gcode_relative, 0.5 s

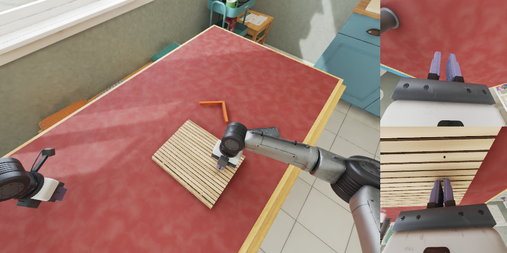R 454 -127 45, -18 10 -98, -49 -87 0, 6. L 330 420 129, 0 0 -100, -15 -99 0, 16. Base. Head 0 58. Camera 229 0 680, 54 0 -84, 0 -100 0

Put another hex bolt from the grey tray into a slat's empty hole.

T1 G91 G1 X0.5 Y1.1 Z1.4 A0.0 B0.0 C0.0 S0.2
